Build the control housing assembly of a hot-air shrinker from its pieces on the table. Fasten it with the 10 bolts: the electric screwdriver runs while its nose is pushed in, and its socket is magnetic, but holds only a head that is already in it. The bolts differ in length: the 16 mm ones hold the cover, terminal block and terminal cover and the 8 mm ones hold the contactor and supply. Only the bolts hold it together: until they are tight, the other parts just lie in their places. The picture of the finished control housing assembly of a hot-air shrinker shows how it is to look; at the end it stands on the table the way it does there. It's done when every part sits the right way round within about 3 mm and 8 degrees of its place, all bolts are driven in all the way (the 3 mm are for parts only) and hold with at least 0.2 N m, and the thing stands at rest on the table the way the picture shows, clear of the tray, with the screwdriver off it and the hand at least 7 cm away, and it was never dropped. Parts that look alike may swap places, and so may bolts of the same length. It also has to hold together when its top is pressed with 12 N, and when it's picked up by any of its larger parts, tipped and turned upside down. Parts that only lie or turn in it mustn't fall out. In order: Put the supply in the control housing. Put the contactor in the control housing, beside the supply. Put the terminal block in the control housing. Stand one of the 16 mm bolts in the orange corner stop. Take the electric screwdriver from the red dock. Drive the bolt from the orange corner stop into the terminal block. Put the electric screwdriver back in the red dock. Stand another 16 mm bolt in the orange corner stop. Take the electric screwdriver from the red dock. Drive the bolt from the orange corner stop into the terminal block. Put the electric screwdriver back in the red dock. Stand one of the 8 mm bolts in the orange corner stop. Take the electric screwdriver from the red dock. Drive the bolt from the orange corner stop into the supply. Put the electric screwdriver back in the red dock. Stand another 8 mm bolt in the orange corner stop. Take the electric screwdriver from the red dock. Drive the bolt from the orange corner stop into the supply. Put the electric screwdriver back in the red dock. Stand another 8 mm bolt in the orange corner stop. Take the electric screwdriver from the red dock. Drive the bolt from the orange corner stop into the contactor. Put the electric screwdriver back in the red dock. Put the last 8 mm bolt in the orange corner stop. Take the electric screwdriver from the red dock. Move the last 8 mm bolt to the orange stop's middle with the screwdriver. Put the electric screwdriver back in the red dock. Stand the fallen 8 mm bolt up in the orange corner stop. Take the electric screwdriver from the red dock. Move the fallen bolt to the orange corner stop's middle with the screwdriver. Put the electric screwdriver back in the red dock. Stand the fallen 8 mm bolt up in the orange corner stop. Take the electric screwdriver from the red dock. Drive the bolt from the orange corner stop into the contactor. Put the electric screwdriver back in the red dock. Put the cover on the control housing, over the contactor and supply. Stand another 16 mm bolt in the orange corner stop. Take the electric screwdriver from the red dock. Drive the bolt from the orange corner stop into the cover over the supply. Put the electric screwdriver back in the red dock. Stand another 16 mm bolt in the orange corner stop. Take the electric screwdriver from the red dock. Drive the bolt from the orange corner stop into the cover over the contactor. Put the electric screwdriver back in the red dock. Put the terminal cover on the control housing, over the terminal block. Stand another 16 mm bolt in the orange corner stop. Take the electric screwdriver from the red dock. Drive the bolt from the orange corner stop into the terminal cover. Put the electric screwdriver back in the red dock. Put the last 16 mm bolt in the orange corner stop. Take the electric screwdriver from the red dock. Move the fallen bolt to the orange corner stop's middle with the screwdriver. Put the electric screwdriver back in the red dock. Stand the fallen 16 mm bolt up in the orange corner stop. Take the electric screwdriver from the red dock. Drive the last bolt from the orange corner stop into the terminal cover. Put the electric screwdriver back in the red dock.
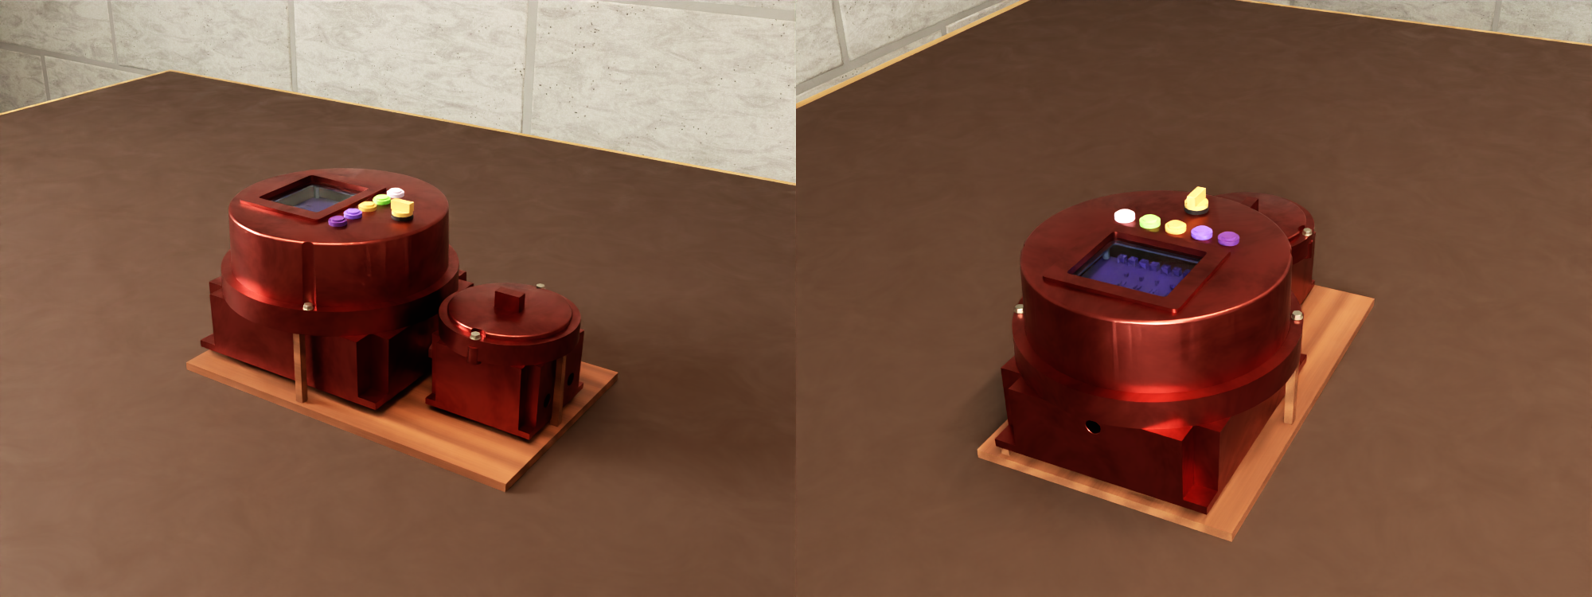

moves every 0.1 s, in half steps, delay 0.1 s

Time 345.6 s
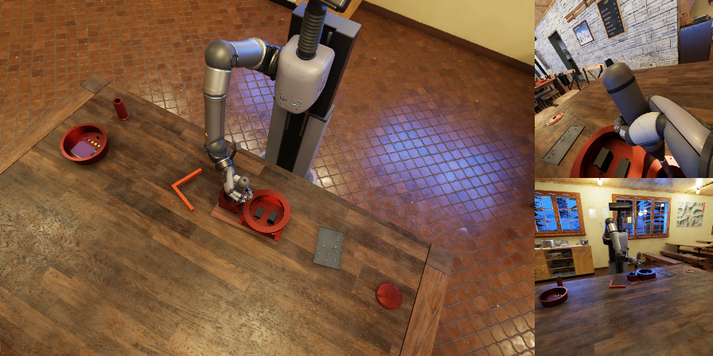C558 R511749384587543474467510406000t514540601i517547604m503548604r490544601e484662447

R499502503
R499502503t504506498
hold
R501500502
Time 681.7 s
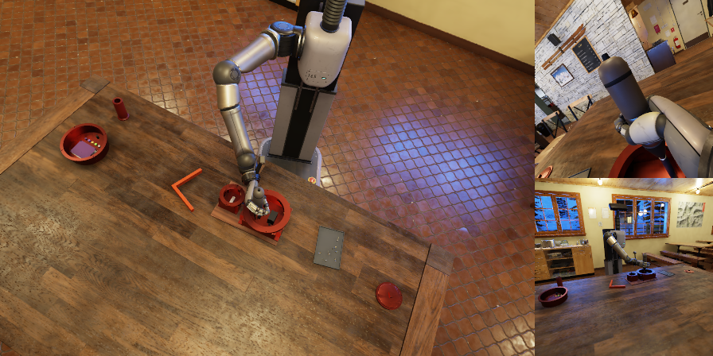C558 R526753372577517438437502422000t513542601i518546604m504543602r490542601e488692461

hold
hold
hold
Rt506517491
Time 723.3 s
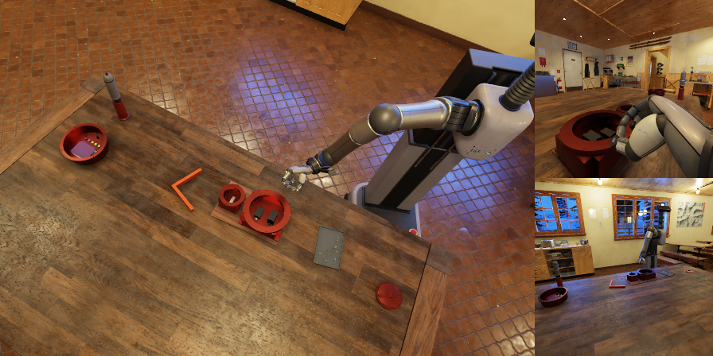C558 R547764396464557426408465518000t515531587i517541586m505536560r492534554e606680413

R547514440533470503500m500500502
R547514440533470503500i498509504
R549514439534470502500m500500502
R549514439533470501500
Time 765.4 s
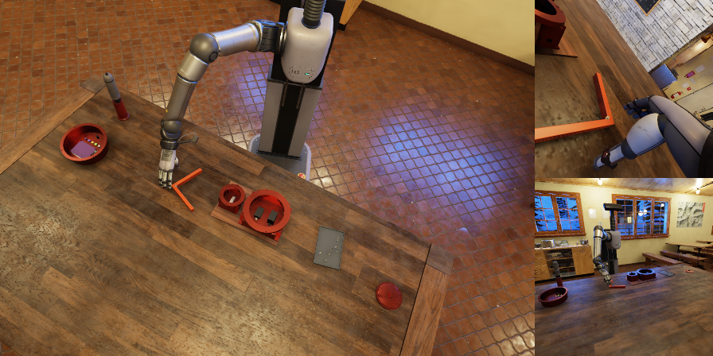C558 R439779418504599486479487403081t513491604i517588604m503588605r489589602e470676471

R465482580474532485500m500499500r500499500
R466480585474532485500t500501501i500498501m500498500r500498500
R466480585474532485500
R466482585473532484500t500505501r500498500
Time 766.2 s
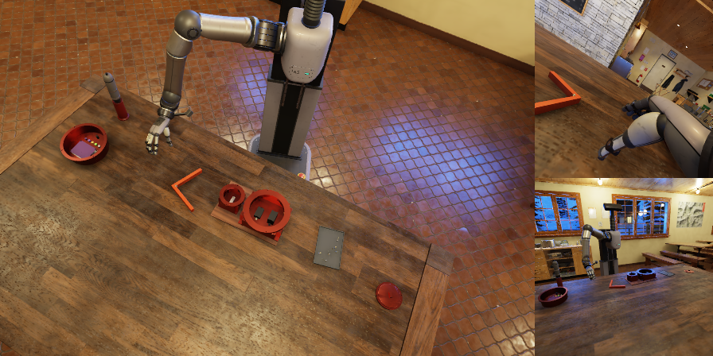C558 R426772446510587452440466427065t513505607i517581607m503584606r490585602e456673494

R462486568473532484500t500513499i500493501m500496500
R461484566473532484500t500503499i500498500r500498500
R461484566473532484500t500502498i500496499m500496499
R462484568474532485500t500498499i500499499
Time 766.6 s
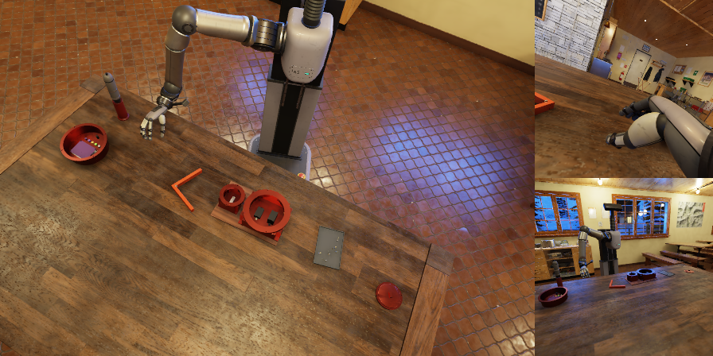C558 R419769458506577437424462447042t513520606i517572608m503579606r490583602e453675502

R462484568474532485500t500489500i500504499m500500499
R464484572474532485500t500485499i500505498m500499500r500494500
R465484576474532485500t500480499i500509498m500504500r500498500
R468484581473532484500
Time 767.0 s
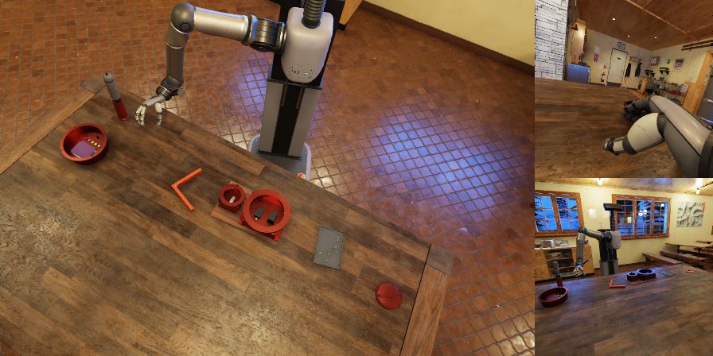C558 R412766470499565424412463469053t513510606i517574606m503577605r490580602e451677508

R468482586473532484500
R468482586473532486500
R468482586473532486500
R466482582474532485500
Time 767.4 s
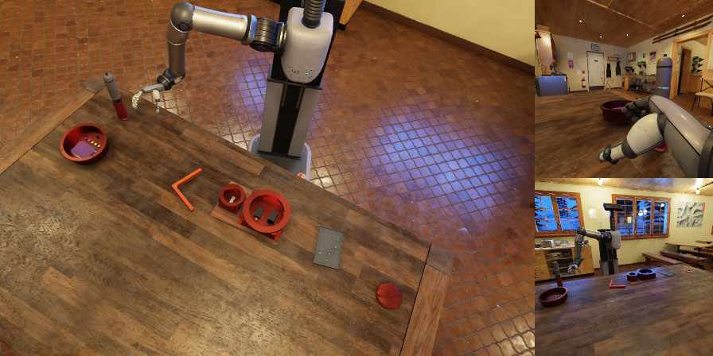C558 R406763486489552416405469493069t513498605i517580605m503580605r490581602e450679512

R463480577473532484500
R457482567474534485500
R455484556474534485500
R449484543474532485500
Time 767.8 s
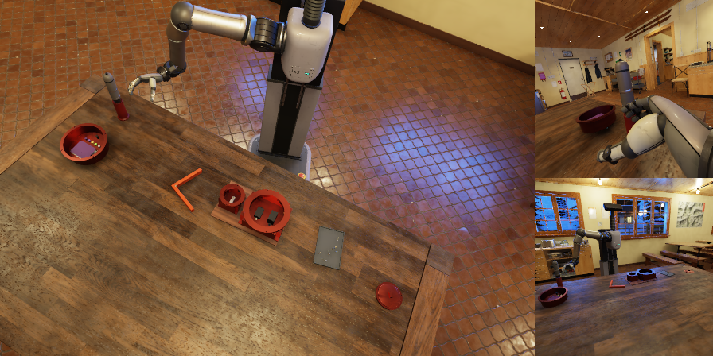C558 R399759499476540412404479517070t513498605i517580605m503580605r490581602e449680516

R445484532474532485500
R442484520474530485500
R443486510477530486500
R449488501481524488500
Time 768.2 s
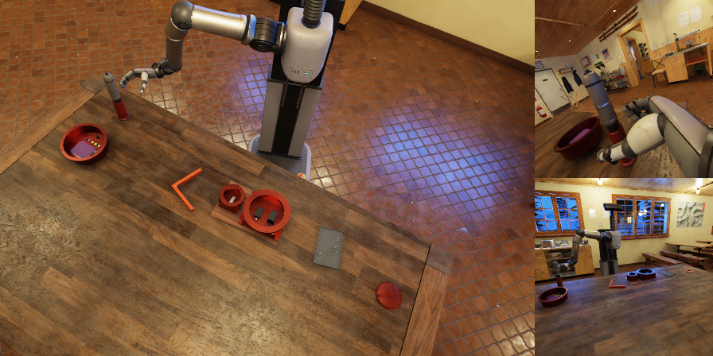C558 R388757505462528412408492537070t513498605i517580605m503580605r490581602e449681517

R461490498486518492500
R477492498492512495500
R489496497496506498500
R498496497
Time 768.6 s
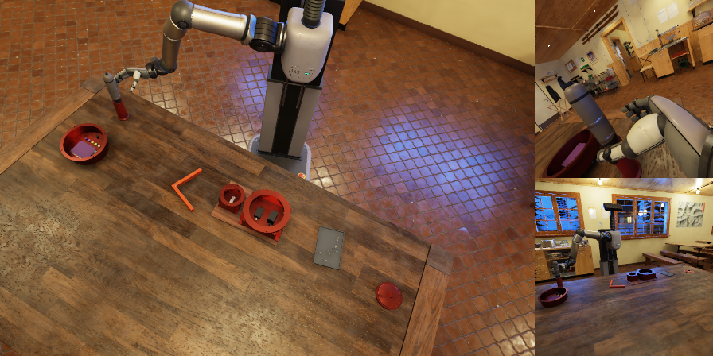C558 R381755505454523414412500548070t513498605i517580605m503580605r490581602e449680517

hold
hold
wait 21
R499498494
R492500484
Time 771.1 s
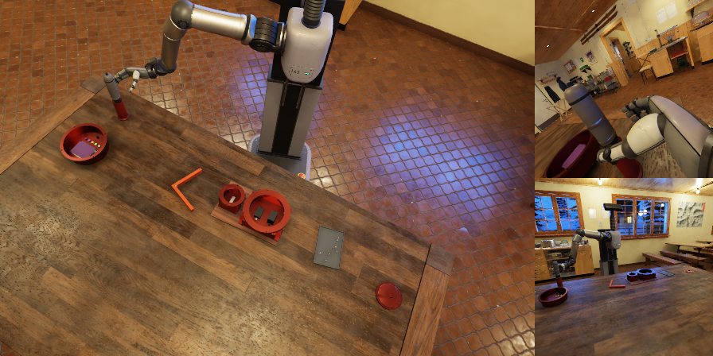C558 R381755505454523414412500548070t513498605i517580605m503580605r490581602e449680517

R484500467
R478498453
R473498446
R472498447
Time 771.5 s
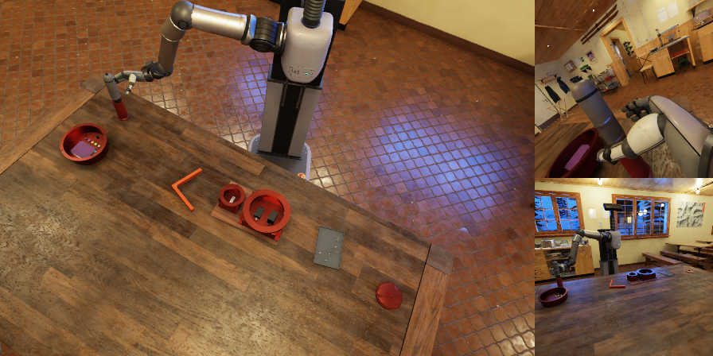C558 R378755499454523414412500548070t513498605i517580605m503580605r490581602e449681517

R475498452
R476498454
R481498458
R482498464
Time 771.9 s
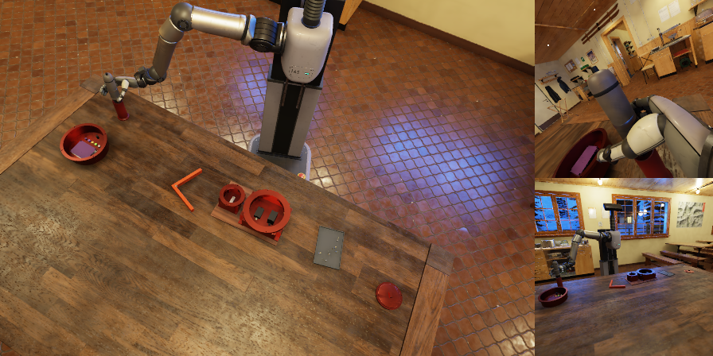C558 R372755490454523414412500548070t513498605i517580605m503580605r490581602e449682518

R489498474
hold
hold
Ri500499500m500499500r500499500
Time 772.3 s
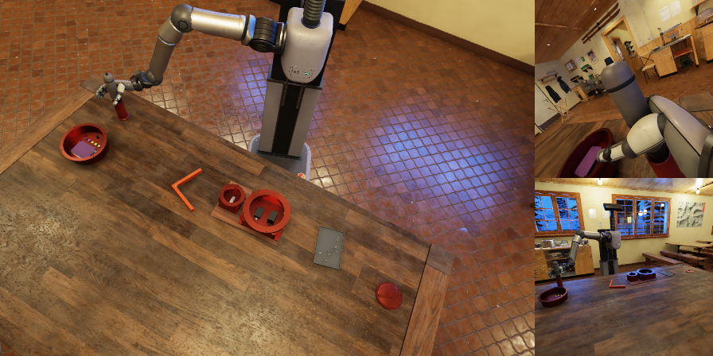C558 R370755486454523414412500548070t513498605i517580605m503580605r490581602e448684518

Rt500508500i500491500m500491500r500491500
Rt500511500i500488500m500488500r500488500
Ri500494500
Rt500503500i500495500
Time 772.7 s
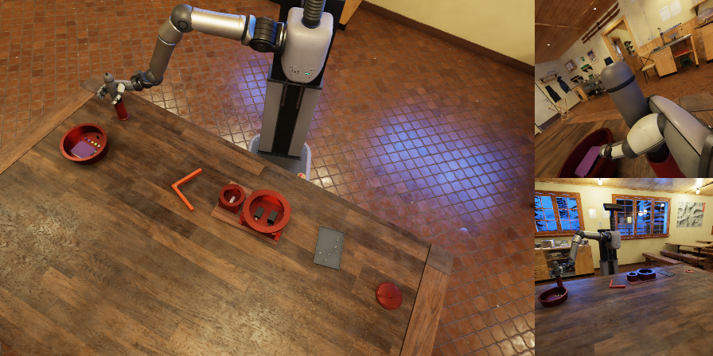C558 R370755486454523414412500548053t513506605i517571605m503571605r490571602e448684518

Rt500502500
Ri500498500
Rt500512499i500494500m500496500
Rt501521497i500489499m500493499
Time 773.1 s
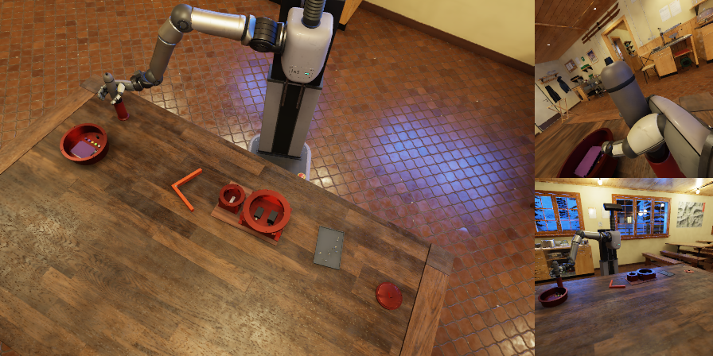C558 R370755486454523414412500548047t513509605i517568605m503568605r490569602e448684518

Rt501523495i500487498
Rt499493500i501505500m500503500
Rt499485502
hold
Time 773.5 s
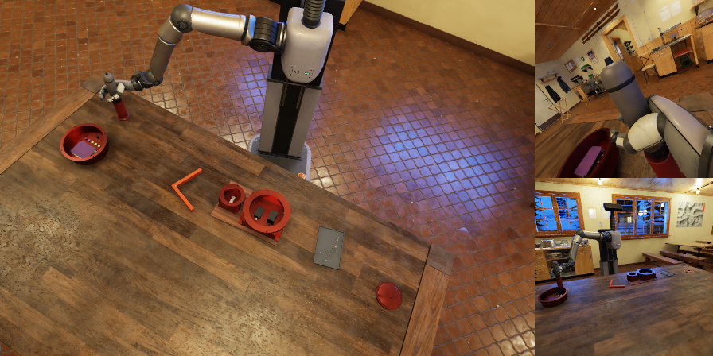C558 R370755486454523414412500548028t513522603i518562605m503565605r490569602e448684518

hold
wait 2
Rt500502500i500499500m500499500r500499500
Rt500503500r500495500
Rt501512499i499494500m500497500
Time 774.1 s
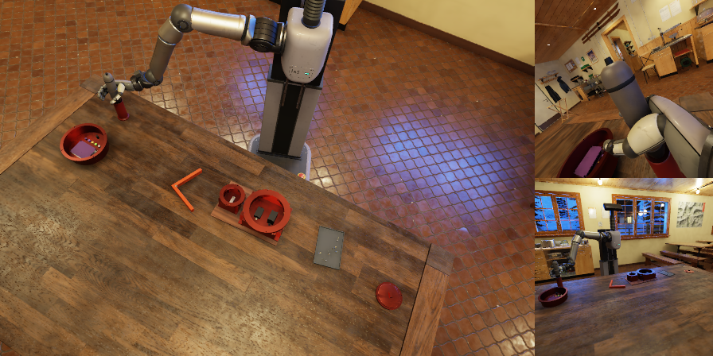C558 R370755486454523414412500548043t513512605i518568605m503568605r490568602e448684518

Rt501523495i499487498m500494499
Rt503533489i499481496m500490498
Rt499494500i500501500m500498500
Rt499483504
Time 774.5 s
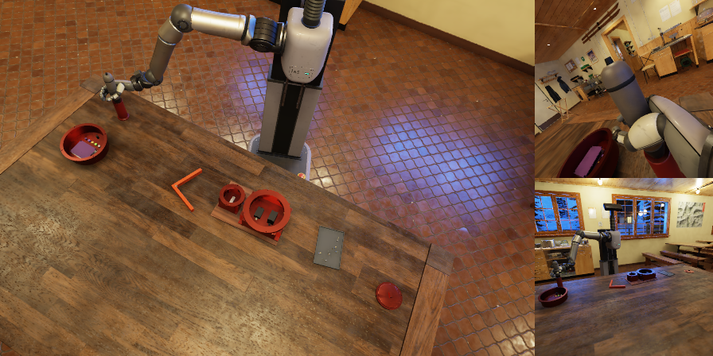C558 R370755486454523414412500548006t514537599i517553603m503560604r490564602e448684518

Rt498476505
Rt499489502
Rt500497500
Rt500502500r500499500
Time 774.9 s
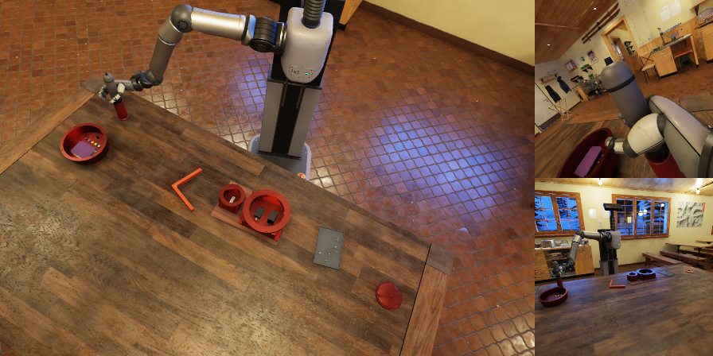C558 R370755486454523414412500548035t512515604i517563605m503563605r490564602e448684518

Rt500505500i500499500r500496500
Rt501515497i500493499m500497499
Rt502525493i500487498m500493499
Rt503529489i500484496m500491498
Rt502517494i500489497m500493499
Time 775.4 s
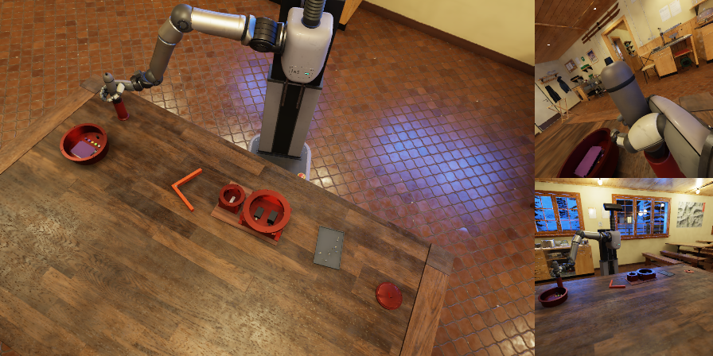C558 R370755486454523414412500548010t514533601i517554604m503558604r490560602e448684518

Rt499484505i500506502m500502501r500499500
Rt498477508i500508503m500502502r500497500
Rt498479507r500499500
Rt499497501i500501500r500495500
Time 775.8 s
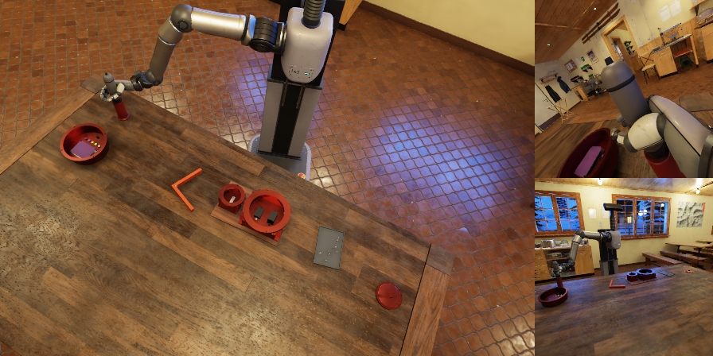C558 R370755486454523414412500548018t513526604i517556605m503557605r490558602e448684518

Rt501514496i500493498m500497499
Rt502525492i500488497m500495498
Rt502522492i500489497m500495498
Rt502513495m500496499r500497500
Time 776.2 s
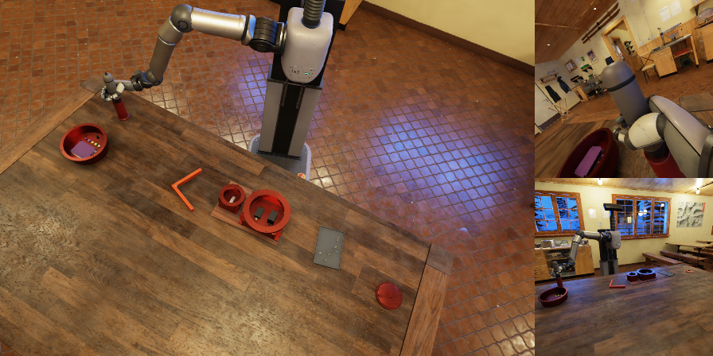C558 R370755486454523414412500548000t514538600i517549603m503553604r490554602e448684518

R502496499t501503500r500496500
Rt502508496i499491497m500497499
Ri499492497
Rt502514493i499489496m500496499r500498500
Rt503515492i500487494m500496499
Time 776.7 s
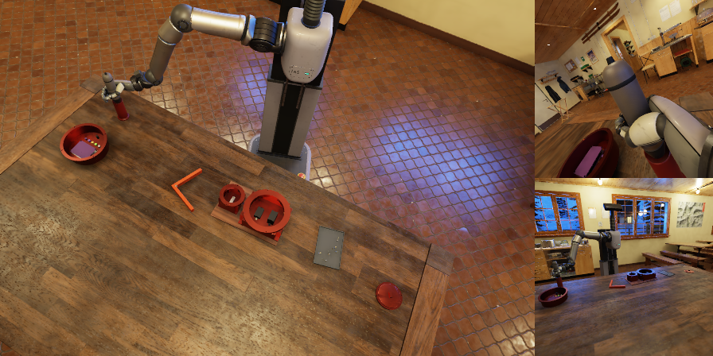C558 R370755486454523414412500548000t513541599i517548603m503549603r490551602e448684518

Rt503515492i500486494m500496499r500498500
Rr500498500
Rt503515492i498486494m500497499
Rt504515492r500498500
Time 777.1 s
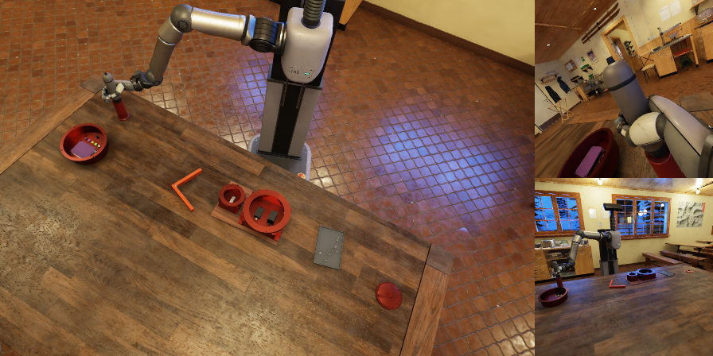C558 R370755486453522414412500548000t513543599i518546603m503546602r490548602e448684518

hold
Ri502484493m501497499
hold
hold
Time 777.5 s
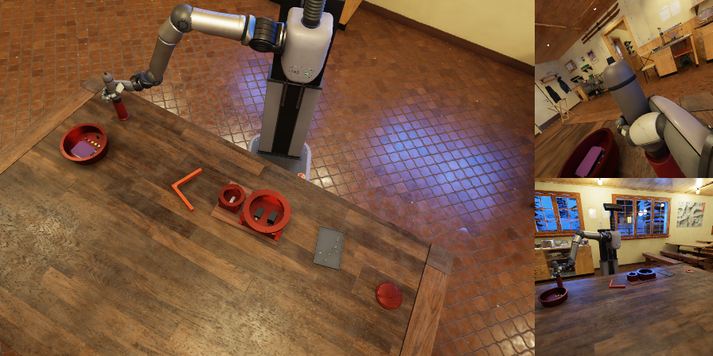C558 R370755486454522414412500548000t513543599i518547604m503546602r490547602e448684518

Rt503516492m500497499r500499500
R501492502t503513494i496490495m500498499
R501482502t502509497i496493497m500499500
R501464502t503507498i496494498m500500501
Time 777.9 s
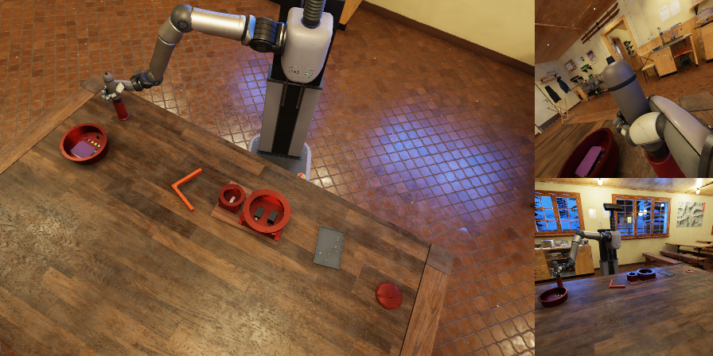C558 R370755486453522414412501548000t513543599i520544603m504545602r490546602e448684518

R502444499t504506498i498494498
R502428499t504505498i499494497m500501500e519444458
R502418499t504504499i499494498
R502416499
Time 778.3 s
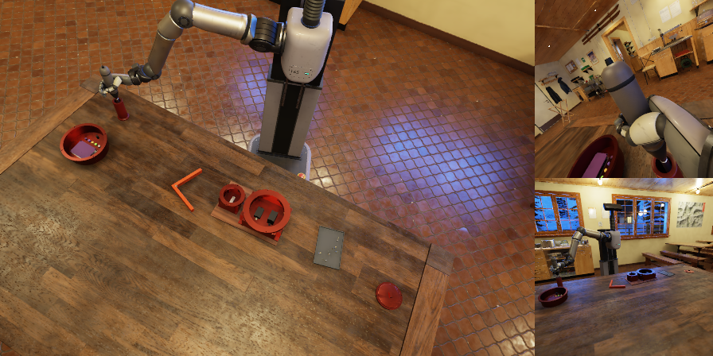C558 R370746486454522414412500548000t512542600i518546604m504547603r490546602e450677514

R503418498t504503500
R503426501
R503440501
R502456499t505504499i500494498
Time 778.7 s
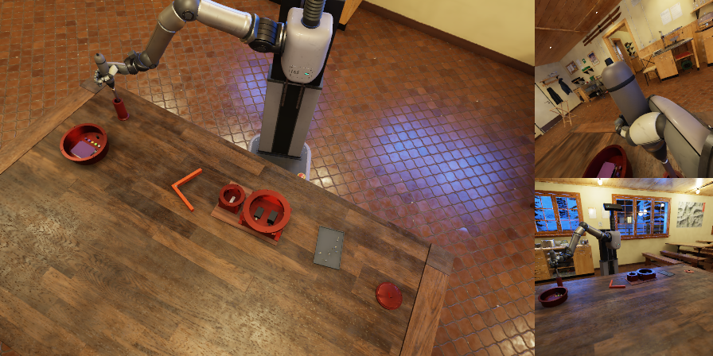C558 R370732486454522414412500548000t512540601i517547604m504547603r490546602e455666509

R502474499502500499500
hold
hold
hold
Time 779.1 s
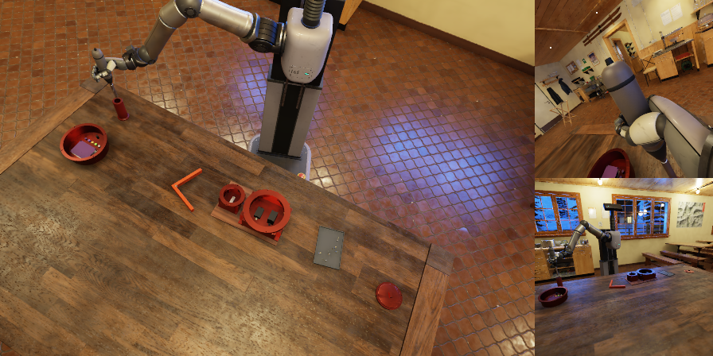C558 R370728486454523414412501548000t512540601i517547604m504547603r490546602e457662508

hold
hold
hold
hold
hold
hold
hold
hold
Rt505504499
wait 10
Ri499493497
Rt505504499
hold
hold
Rt506504499
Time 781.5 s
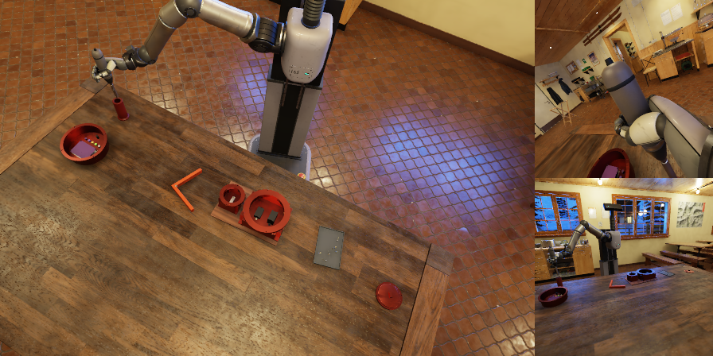C558 R370728486454523414412501548000t513540601i517547604m504547603r490546602e457662508

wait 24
Rt505505498
hold
Ri500494498
Rt505504499
hold
hold
hold
hold
hold
hold
hold
hold
hold
hold
hold
hold
hold
hold
hold
hold
hold
hold
hold
R504496500
R512492493503498501500e505498481
R521486485503494501500e511494465
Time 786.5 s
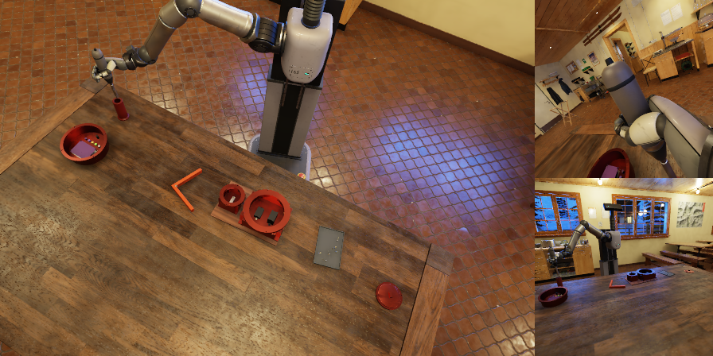C558 R370728486454523414412501548000t513540601i517547604m504547603r490546602e457662508

R539478469504490502500
R554474455503484505500
R571470440503480505500
R580472427504474507500
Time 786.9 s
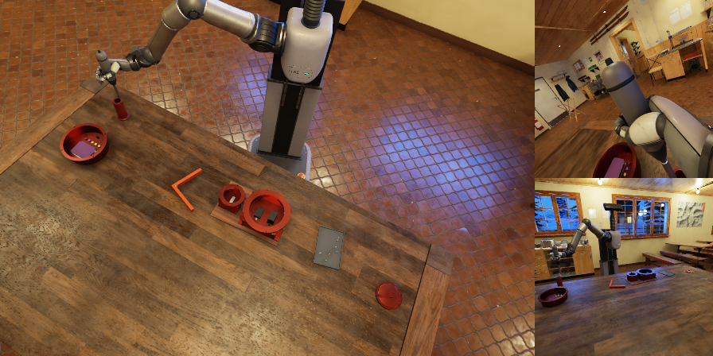C558 R377725480459523412409498541000t513540601i517547604m504547603r490546602e460659502

R587476420504472507500
R588484417504470507500
R588490417504470507500
R589496419505470508500e523490469
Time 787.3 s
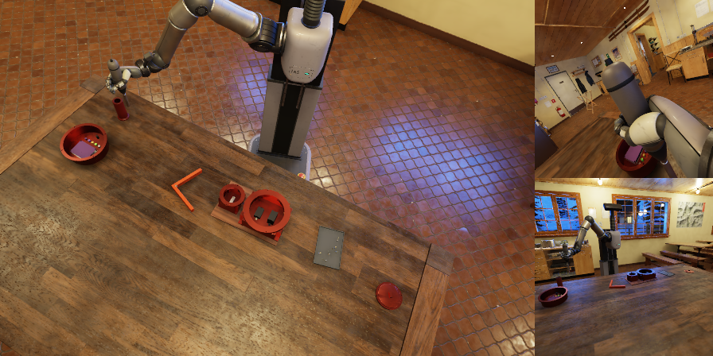C558 R392722465473524407404493526000t513540601i517547604m504547603r490546602e465654498

R590500418504472510500
R592504417503472508500
R594508416504470507500
R592512417504470507500
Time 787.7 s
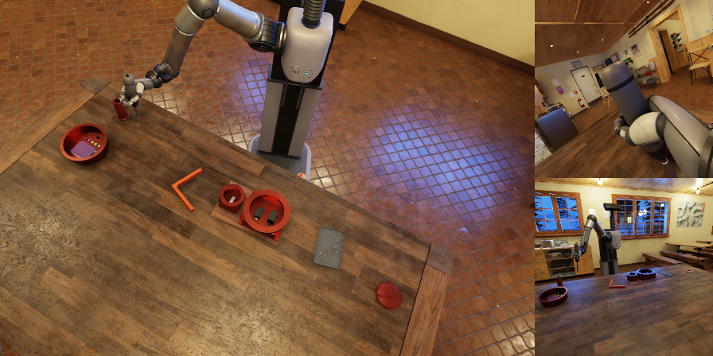C558 R408723450489525404401488509000t513540601i517547604m504547603r490546602e469652492

R592512417504470507500
R589512416505472508500
R589512416505472508500
R589516419504472507500e509512473
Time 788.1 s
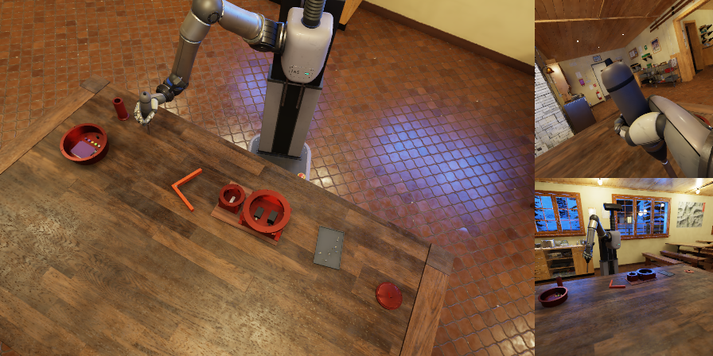C558 R424726434505527404402483491000t513540601i517547604m504547603r490546602e472652487

R588520422504470507500
R586524423504470507500
R585530421505472508500
R584534420504472510500
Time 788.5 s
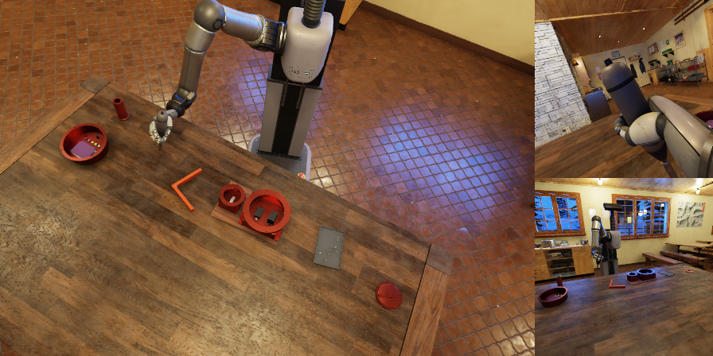C558 R439730419520530407406480473000t513540601i517547604m504547603r490546602e474655481

R583540421504474507500
R578546428504474507500
R566550440503480505500
R553550456503484505500e516552457
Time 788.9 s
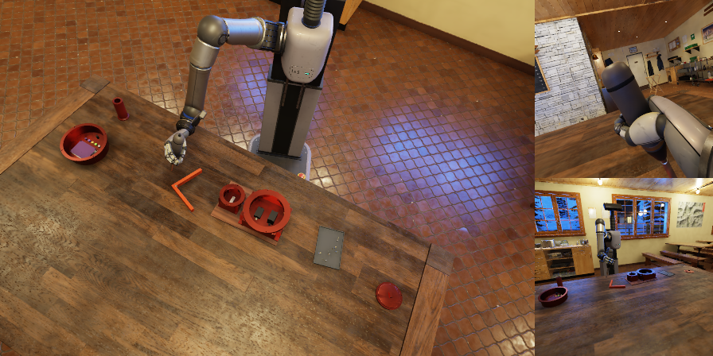C558 R454738405534533412413476458000t513539601i517547604m504547603r490546602e477662473

R534546474502490503500
R519538488
R508524497
hold
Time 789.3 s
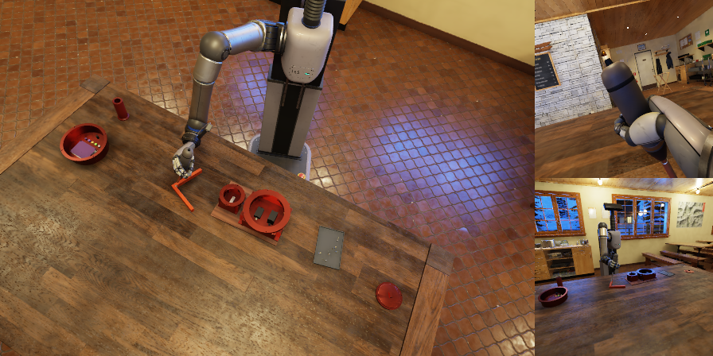C558 R459747400538534414416475452000t513539601i517547604m504547603r490546602e479670466

hold
R502496503
hold
hold
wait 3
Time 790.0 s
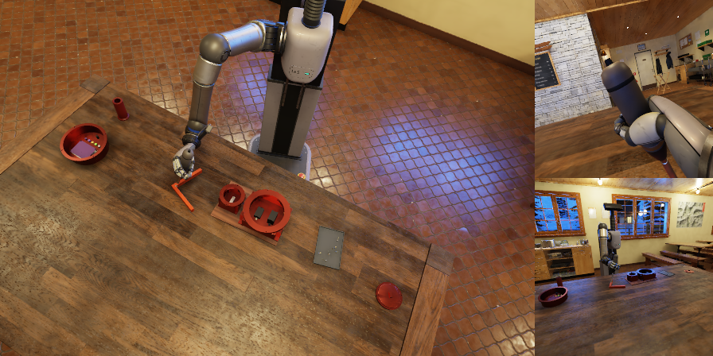C558 R459748400538534414416475453000t513539601i517546604m504547603r490546602e478672466

hold
hold
Ri500493497
hold
hold
hold
hold
Ri500494498
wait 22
R502502503499500503500
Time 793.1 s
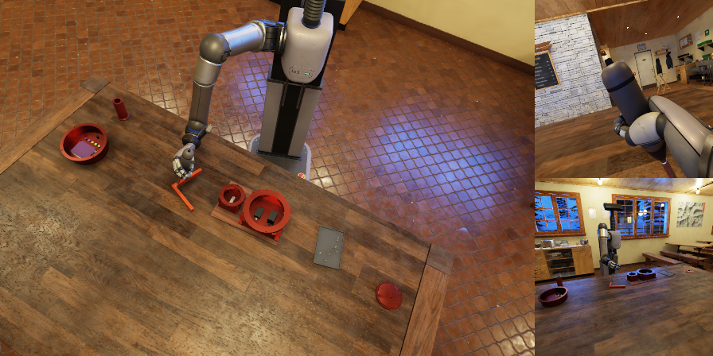C558 R459748400538534414416475453000t514539601i518546604m504547603r490546602e478672466

R500512504
R496520505498500501500
R493520504
R495514503
